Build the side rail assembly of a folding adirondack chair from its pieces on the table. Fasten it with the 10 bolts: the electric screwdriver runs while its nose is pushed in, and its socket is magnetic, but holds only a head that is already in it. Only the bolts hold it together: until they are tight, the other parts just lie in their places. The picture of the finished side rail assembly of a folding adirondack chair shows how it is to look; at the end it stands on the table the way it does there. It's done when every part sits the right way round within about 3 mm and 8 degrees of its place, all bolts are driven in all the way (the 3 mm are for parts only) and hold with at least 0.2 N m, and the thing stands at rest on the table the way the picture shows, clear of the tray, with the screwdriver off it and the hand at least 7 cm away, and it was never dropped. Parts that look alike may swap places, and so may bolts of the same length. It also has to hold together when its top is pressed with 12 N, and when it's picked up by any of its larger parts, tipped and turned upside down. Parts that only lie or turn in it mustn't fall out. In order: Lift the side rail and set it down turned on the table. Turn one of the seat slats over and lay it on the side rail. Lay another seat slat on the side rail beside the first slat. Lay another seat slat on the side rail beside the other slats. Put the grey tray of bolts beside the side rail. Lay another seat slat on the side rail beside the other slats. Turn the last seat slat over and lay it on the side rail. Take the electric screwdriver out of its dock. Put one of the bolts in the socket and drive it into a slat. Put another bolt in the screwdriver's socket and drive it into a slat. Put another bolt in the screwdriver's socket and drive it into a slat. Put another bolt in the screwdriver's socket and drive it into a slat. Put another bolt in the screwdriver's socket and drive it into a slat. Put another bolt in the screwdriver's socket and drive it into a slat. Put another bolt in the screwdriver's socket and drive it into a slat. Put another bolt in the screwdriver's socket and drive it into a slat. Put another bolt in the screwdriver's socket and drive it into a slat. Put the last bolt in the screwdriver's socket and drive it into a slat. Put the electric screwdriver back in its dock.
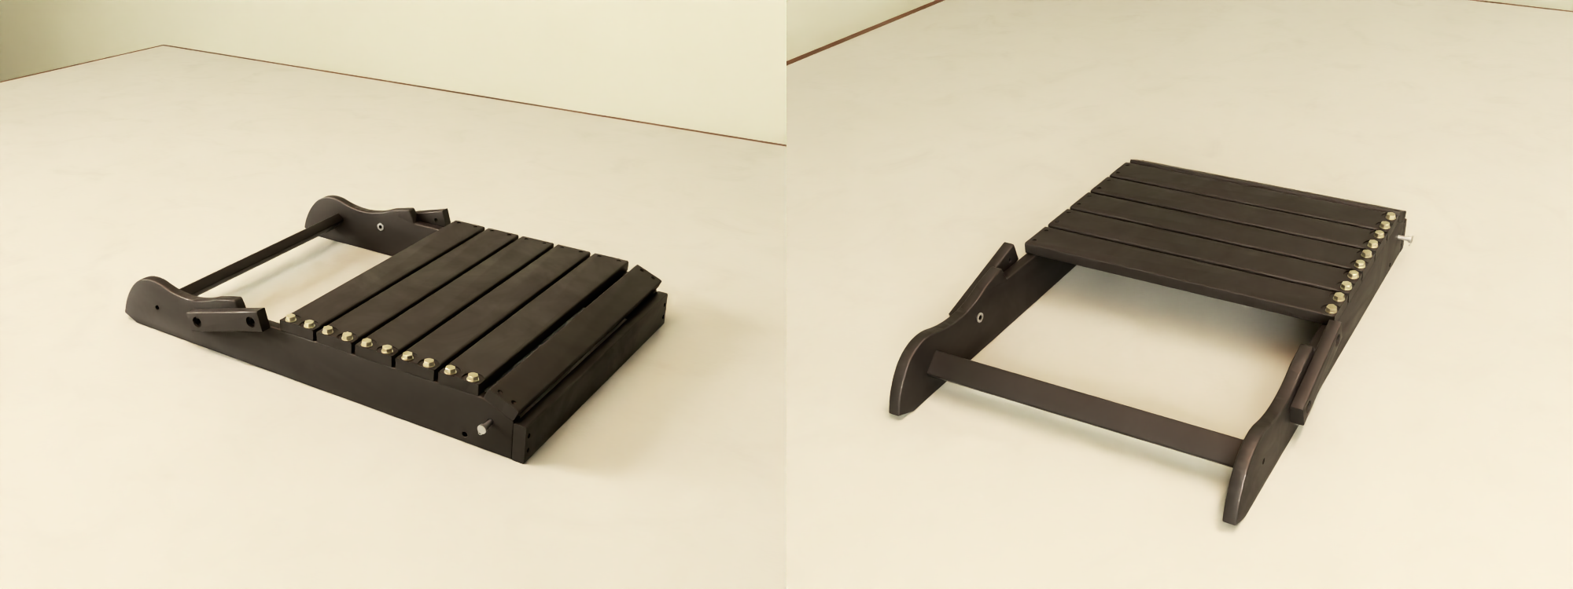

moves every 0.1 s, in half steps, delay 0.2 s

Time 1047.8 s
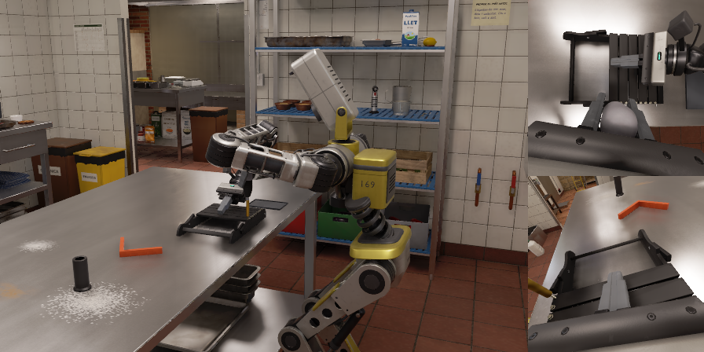C514 R456651711460547421411500545000e539623792 L479623702464590523555501583035e467577625

hold
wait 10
L500500498
hold
L500502500
hold
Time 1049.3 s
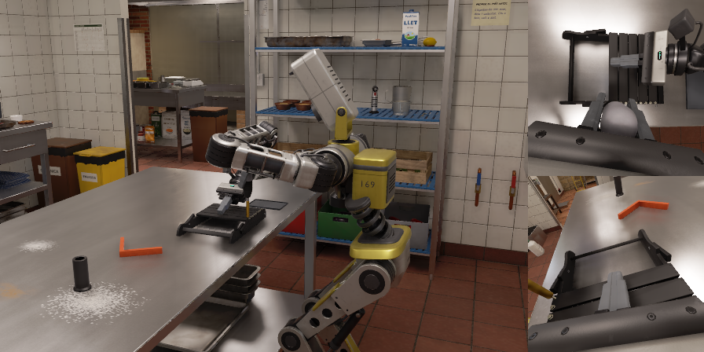C514 R456651711460547421411500545000e539623792 L479624702464590524555500583035e467577624

L502502500
L502502500
hold
L500500500
L500500498
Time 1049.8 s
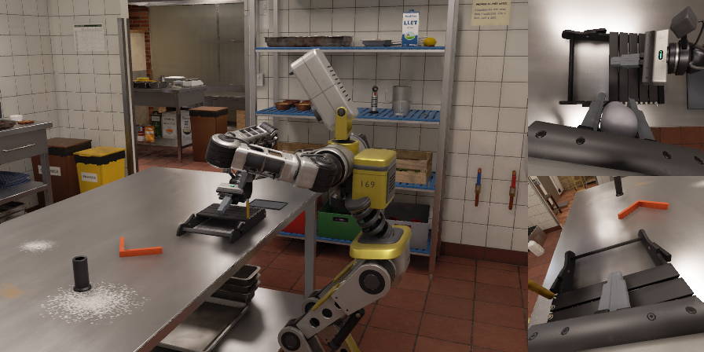C514 R456651711460547421411500545000e539623792 L479625702464590523555500583035e467577625

hold
L502500500
hold
hold
hold
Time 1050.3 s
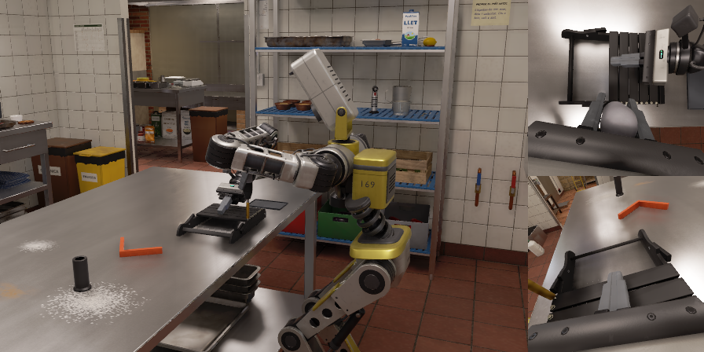C514 R456651711460547421411500545000e539623792 L479625702464590524555500583035e467578625

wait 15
L500500500
L500506500
L500510500
R500502500 L502514500
hold
hold
hold
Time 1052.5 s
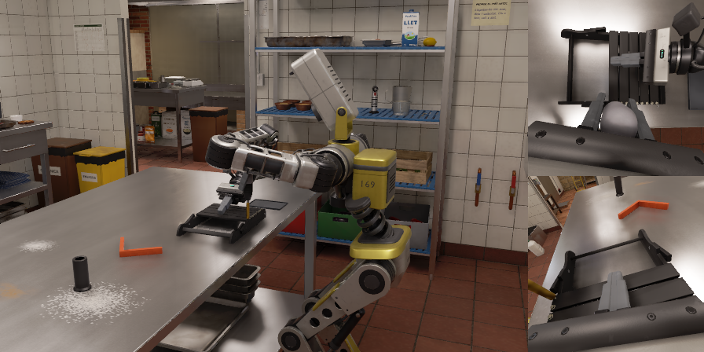C514 R456651711460547421411500545000e539623792 L479626702463590524555501583035e466578625

hold
hold
Le496518500
L500510500
L500512500
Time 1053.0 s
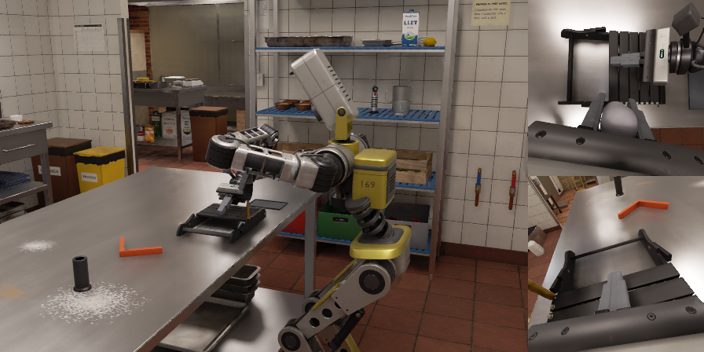C514 R456651711460547421411500545000e539623792 L479626702463590524555501583035e466579625

hold
hold
R500502502 L500512498
R500504502
R500506502
